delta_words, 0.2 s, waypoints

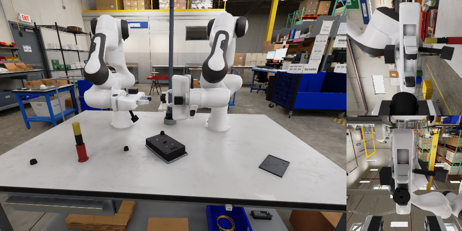R -116 181 706, 100 0 -6, 6 0 100, 43. L -37 169 699, -100 2 6, 2 100 0, 25. Camera 487, 0 34 94, 100 -1 0

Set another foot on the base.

R right 0 L left 11 up 2 away 4 cw 1 tipleft 1 close 25
